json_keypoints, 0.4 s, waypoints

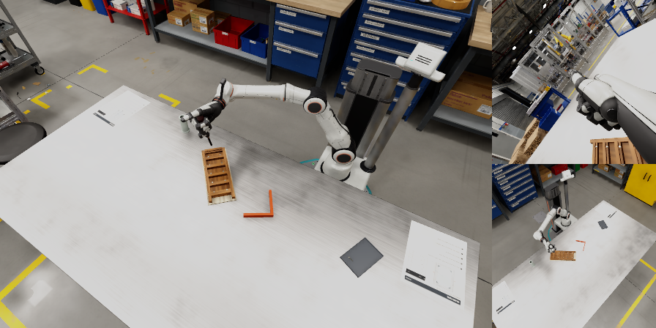R 545 -511 1029, 74 67 -12, 66 -75 -6, 0, tips 80 141 111, 31 54 86, 7 51 76, -17 52 68, -40 54 86. Base. Camera 1151 50 1847, -54 -32 -78, -51 86 0
{"arm": {"points": [457.0, -591.2, 1043.1, 538.8, -503.9, 1029.7, 552.1, -518.8, 1028.4], "thumb": [79.7, 141.0, 111.2], "index": [31.3, 53.8, 85.5], "middle": [7.4, 51.1, 76.3], "ring": [-16.9, 52.5, 67.5], "little": [-39.9, 54.3, 85.7]}, "base": [0.0, 0.0, 0.000]}

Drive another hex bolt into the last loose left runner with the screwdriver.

{"arm": {"points": [429.7, -604.0, 1038.8, 515.0, -519.0, 1042.2, 527.8, -534.3, 1043.8], "thumb": [79.9, 140.9, 111.4], "index": [31.3, 56.7, 83.3], "middle": [7.8, 54.2, 78.1], "ring": [-17.2, 52.9, 66.7], "little": [-39.4, 55.7, 84.0]}, "base": [0.1, 0.0, 0.000]}
